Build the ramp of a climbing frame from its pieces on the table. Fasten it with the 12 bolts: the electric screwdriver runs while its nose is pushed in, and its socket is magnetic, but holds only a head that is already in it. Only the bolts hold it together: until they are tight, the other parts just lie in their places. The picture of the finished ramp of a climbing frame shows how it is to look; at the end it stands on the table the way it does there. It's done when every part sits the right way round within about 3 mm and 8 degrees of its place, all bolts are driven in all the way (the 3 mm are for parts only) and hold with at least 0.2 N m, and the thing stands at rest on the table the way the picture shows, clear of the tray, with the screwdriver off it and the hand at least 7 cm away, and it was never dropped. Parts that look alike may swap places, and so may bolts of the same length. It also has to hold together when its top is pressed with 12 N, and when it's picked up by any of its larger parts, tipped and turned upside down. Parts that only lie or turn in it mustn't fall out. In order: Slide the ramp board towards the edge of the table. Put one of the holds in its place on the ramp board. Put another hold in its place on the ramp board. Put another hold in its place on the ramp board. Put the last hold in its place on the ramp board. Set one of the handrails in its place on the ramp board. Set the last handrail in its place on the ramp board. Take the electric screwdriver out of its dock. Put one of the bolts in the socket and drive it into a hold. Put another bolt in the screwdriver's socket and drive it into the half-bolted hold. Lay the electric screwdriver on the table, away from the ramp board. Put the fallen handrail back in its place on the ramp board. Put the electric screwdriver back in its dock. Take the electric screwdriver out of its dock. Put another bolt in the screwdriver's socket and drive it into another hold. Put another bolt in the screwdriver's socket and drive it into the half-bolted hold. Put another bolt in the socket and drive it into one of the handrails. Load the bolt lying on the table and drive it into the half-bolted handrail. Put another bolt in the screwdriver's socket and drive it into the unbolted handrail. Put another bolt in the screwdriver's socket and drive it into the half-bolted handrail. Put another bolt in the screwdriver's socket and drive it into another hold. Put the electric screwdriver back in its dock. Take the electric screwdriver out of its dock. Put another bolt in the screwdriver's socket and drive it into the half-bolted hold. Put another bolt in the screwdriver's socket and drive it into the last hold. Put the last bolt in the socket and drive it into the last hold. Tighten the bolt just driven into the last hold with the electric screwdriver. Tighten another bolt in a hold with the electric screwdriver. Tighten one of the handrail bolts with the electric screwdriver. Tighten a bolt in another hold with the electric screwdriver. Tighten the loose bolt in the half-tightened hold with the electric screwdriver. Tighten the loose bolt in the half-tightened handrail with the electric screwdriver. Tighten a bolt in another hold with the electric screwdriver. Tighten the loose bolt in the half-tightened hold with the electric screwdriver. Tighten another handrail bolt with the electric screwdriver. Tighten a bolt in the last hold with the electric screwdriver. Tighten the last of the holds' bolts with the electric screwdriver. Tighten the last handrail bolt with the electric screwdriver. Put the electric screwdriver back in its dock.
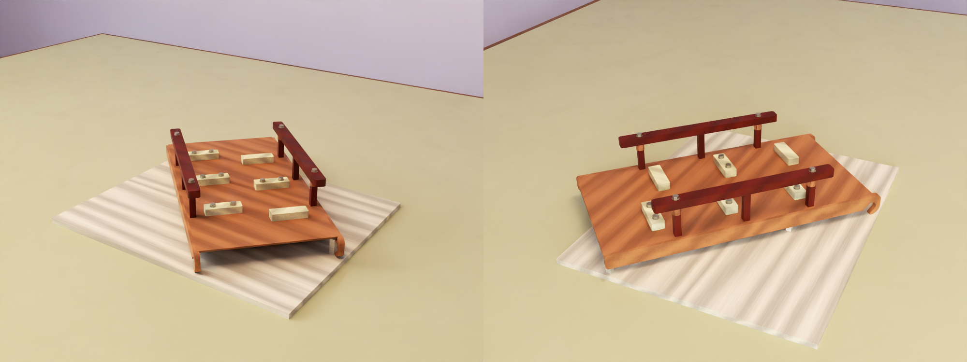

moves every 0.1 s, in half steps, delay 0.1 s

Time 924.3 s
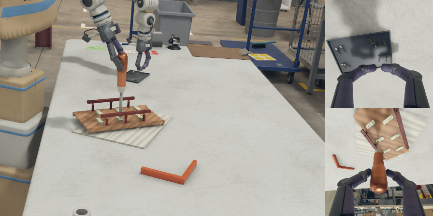C521 R478625675545589496512498599029t500476645i500522646e413546639 L494675826503600506542493591008t500513630i500488630e457575850

R498500498
hold
R496498499
R496498499
hold
